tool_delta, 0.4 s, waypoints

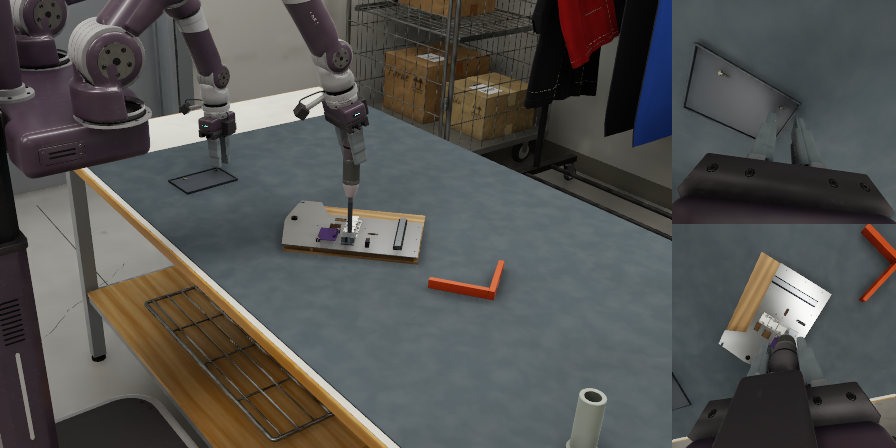R 53 632 1579, 23 97 12, 51 -1 -86, 36. L -280 809 1952, 4 100 -3, 51 1 86, 24. Base. Camera 845, 1 45 89, 100 -2 0

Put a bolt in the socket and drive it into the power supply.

R499499503500500500490 L500500500 B500500500
